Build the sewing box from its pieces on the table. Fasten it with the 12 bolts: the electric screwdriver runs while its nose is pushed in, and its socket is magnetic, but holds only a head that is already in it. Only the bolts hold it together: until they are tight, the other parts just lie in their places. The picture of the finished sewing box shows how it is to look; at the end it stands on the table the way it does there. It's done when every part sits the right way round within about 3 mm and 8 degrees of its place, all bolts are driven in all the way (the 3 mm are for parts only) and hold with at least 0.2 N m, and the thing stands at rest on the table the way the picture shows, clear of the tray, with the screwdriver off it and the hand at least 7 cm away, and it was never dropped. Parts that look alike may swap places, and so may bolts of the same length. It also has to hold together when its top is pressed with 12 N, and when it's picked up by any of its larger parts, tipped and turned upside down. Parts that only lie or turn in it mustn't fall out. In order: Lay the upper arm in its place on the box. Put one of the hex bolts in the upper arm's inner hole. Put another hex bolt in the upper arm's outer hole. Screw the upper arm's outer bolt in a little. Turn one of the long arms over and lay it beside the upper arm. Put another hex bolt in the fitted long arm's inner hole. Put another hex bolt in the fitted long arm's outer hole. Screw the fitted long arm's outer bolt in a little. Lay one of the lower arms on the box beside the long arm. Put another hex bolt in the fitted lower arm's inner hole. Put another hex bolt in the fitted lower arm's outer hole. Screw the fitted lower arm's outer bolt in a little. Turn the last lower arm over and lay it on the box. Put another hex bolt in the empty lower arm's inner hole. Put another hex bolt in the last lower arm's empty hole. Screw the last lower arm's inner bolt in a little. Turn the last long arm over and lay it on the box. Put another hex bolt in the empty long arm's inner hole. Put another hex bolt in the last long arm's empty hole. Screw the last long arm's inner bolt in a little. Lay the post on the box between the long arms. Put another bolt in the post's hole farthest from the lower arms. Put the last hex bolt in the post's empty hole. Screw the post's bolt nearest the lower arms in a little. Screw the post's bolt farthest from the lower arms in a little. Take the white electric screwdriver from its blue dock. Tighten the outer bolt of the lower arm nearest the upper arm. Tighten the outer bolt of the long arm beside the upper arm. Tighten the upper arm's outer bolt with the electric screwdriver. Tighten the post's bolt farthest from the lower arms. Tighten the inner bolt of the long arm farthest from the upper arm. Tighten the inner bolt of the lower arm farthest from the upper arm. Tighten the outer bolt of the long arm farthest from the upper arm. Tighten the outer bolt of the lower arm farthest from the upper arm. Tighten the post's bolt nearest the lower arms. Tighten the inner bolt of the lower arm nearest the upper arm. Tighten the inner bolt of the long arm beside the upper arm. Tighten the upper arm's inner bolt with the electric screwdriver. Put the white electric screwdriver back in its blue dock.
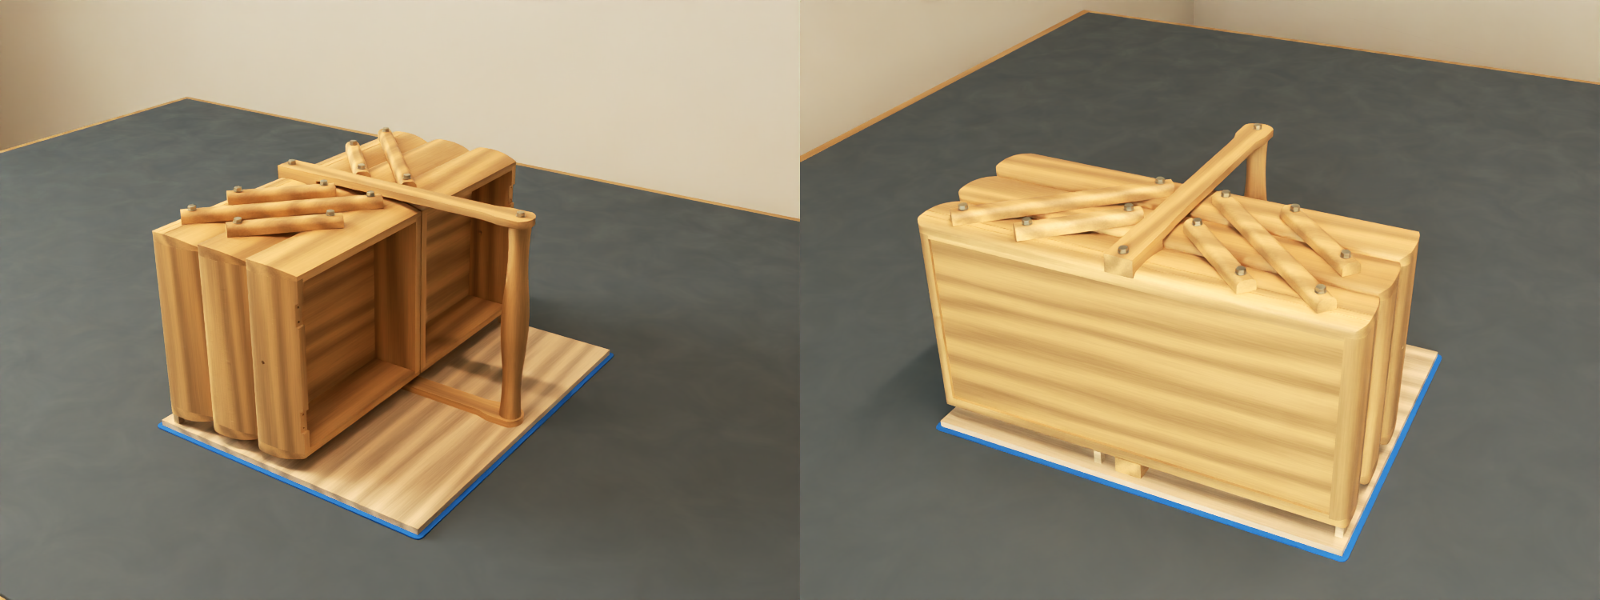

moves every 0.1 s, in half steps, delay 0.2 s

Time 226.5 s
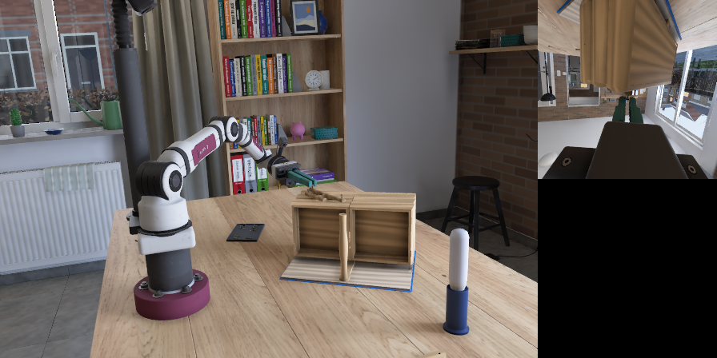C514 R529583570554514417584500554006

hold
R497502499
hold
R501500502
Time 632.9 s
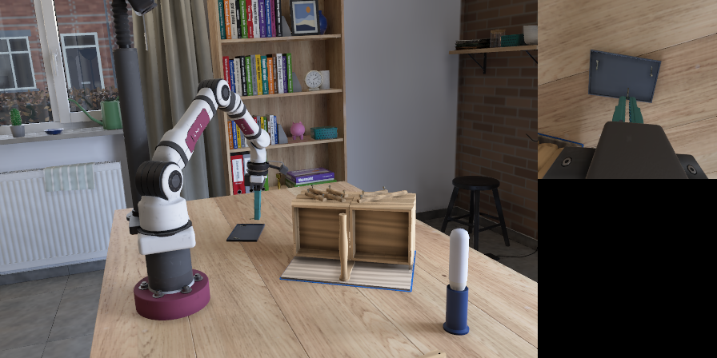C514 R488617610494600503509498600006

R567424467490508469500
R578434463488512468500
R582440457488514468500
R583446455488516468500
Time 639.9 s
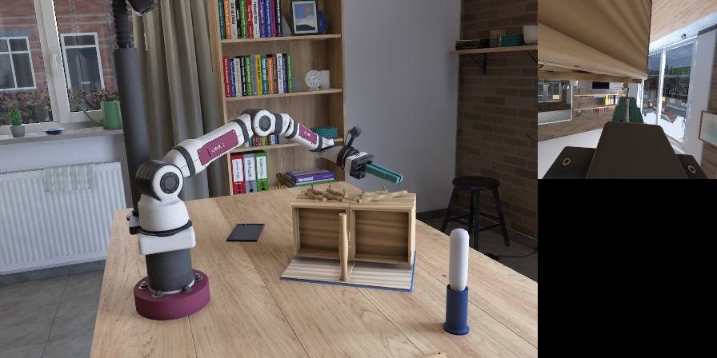C514 R584578549569524431571497570006

R506508504
R503504503
R503502503
R503502501
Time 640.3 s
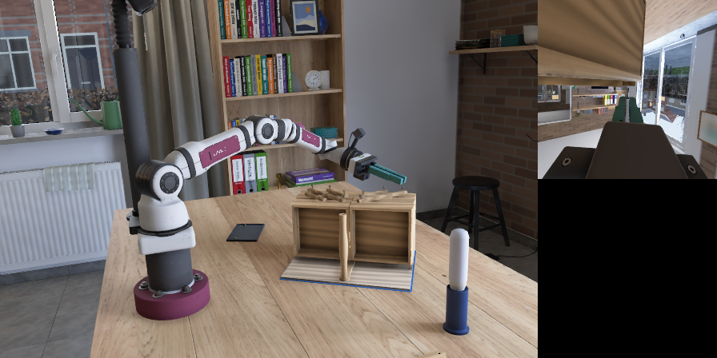C514 R587580550569524432571497571006

R502504499
R500506500
R500506500
hold
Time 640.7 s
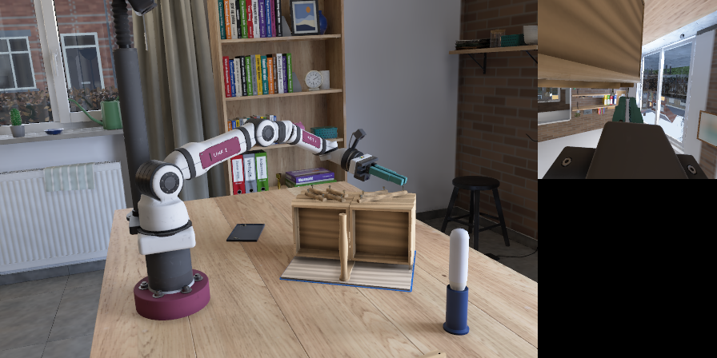C514 R588580550569524432571497571006

R501504502
hold
R500500500
hold
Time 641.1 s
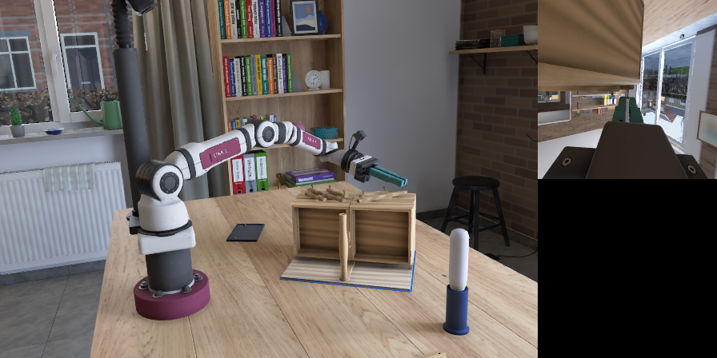C514 R588581550569524432571497571006

hold
hold
R499504498
R499506498
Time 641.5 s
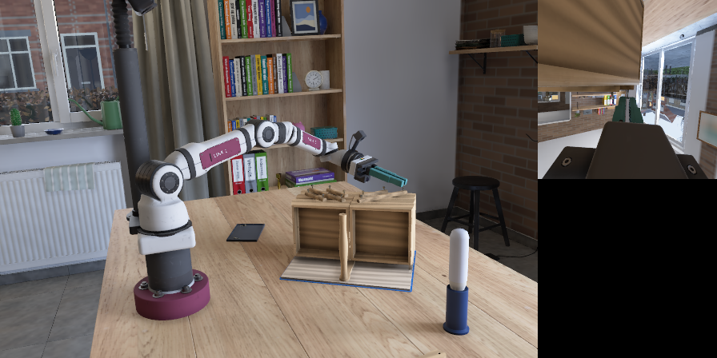C514 R588581550569524432571497571006

R499506498
R499506498
R498506501
R498506501
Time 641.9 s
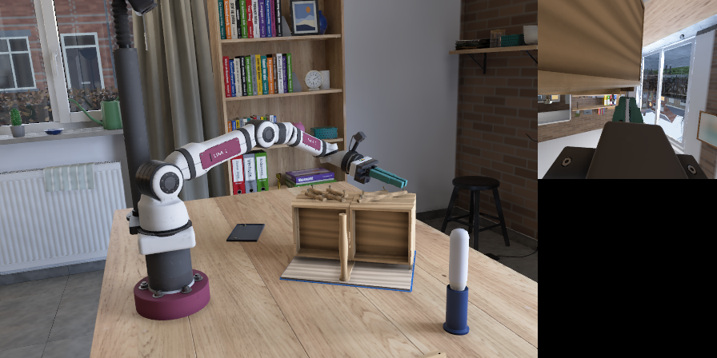C514 R588582550569524432571497571006

hold
R499504498
R502504499
hold
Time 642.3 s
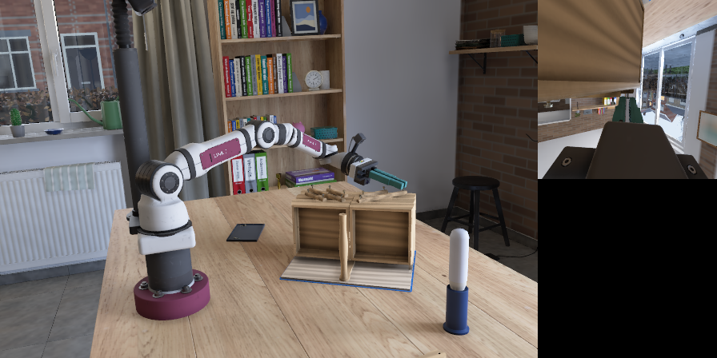C514 R588583550569523432570497571006

R501502497
hold
R500502500
R501502502
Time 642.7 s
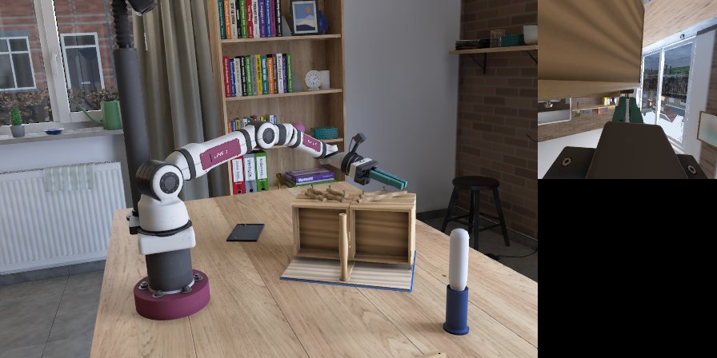C514 R588583550569524432571497571006

R502502499
hold
R502504499
hold
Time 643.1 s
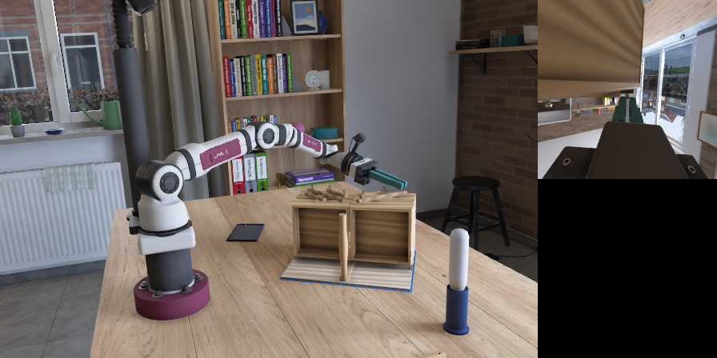C514 R588583550569524432571497571006

hold
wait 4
R501502497
R501500497
hold
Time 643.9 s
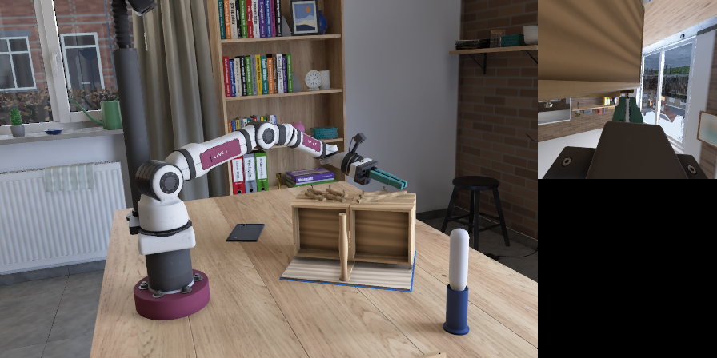C514 R588583550569524432571497571006

R499500496
hold
R499500496
hold
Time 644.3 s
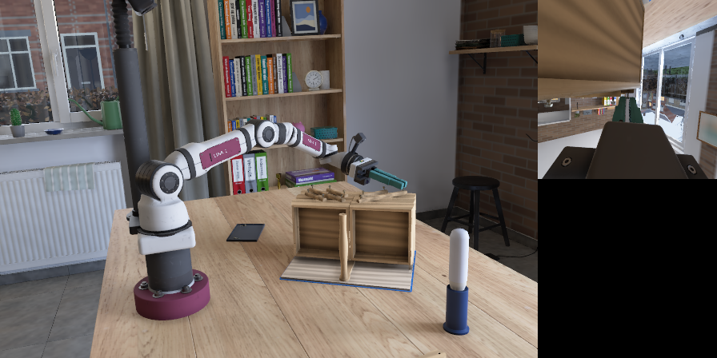C514 R587583550570524432570497571006

R500502500
R503502501
R502500499
hold
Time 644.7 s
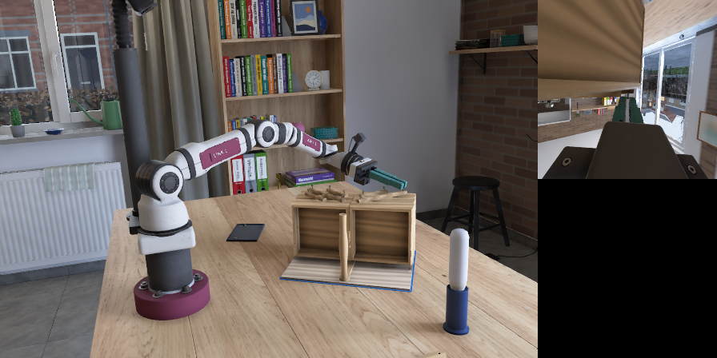C514 R587583550569524432571497571006

R500500500
hold
hold
R502502499
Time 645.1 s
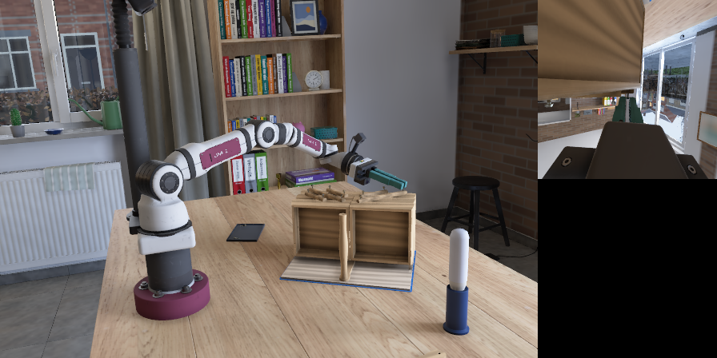C514 R587583550569524432571497571006

hold
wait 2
R502504499
hold
hold
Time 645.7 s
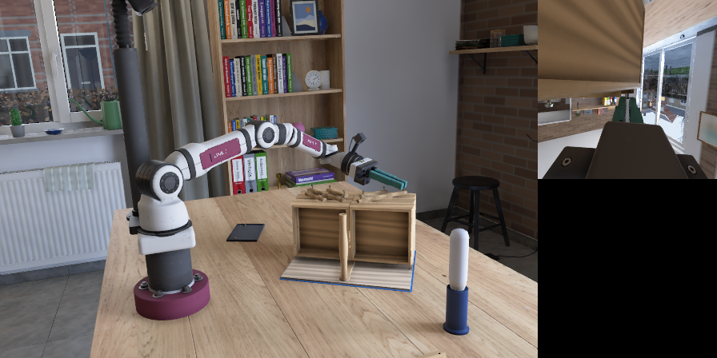C514 R587583550569524432571497571006

hold
R502502499
R502500499
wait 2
R503500497
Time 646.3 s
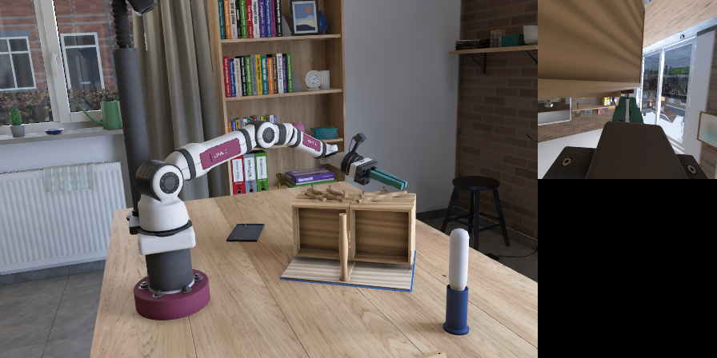C514 R588583550569524432571497571006

hold
R502500499
R501500502
R501500504
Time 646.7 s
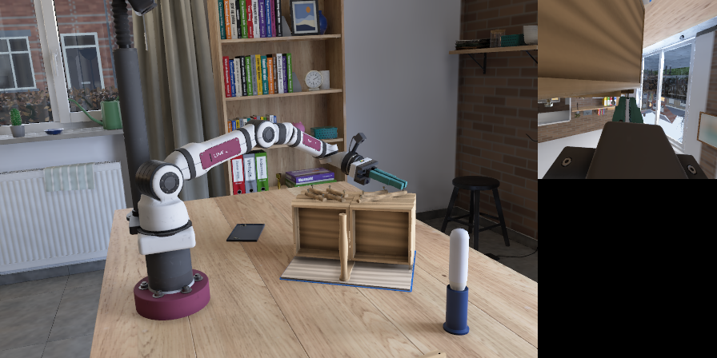C514 R588583550569524432571497571006

R503500501
R502500499
R497500499
R497500499
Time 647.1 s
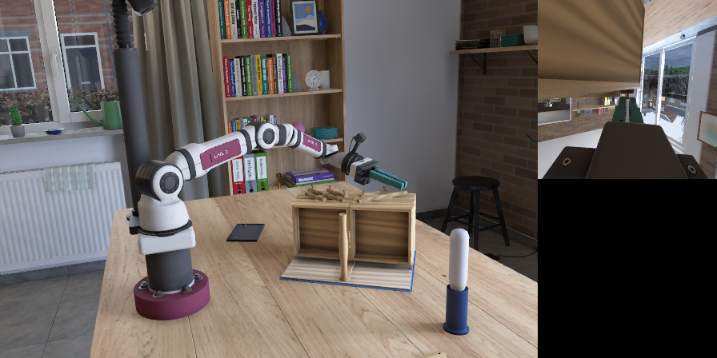C514 R588583550569524432571497571006

R502500499
hold
R502502499
hold
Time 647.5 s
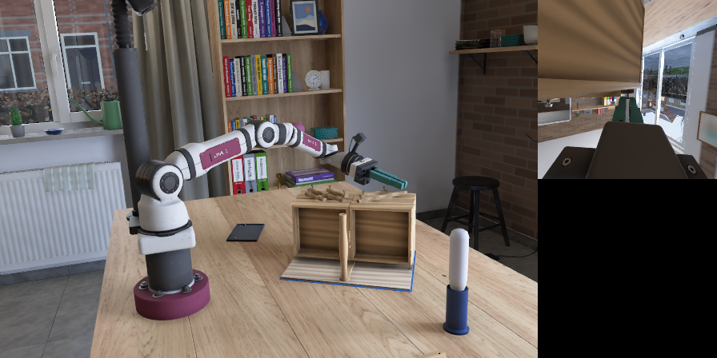C514 R588583550569524432571497571006

hold
hold
hold
hold
